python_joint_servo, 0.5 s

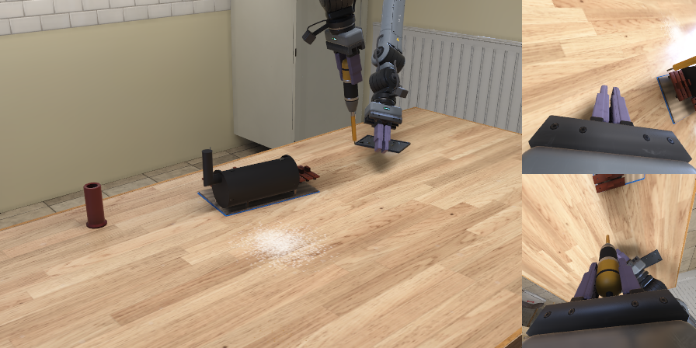R joints 68 31 -94 102 -62 -19 76, 418 -52 294, 5 25 -97, -98 20 0, 36. L joints 27 32 -87 73 2 -8 -114, 423 81 76, 45 -53 -72, -55 -80 24, 8. Torso joints 666. Base. Camera 1435 -1183 647, -71 59 -38, 64 77 -1
right.servo_j([1.183, 0.535, -1.648, 1.780, -1.090, -0.328, 1.327])
right.gripper.move(0.036)
left.servo_j([0.470, 0.567, -1.521, 1.271, 0.029, -0.146, -1.991])
left.gripper.move(0.008)
torso.move(0.666)
base.move(0.000, 0.000, 0.000)

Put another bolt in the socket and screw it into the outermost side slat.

right.servo_j([1.127, 0.860, -1.729, 2.129, -0.993, -0.412, 1.170])
right.gripper.move(0.000)
left.servo_j([0.358, 0.655, -1.341, 1.357, -0.103, -0.176, -1.540])
left.gripper.move(0.009)
torso.move(0.664)
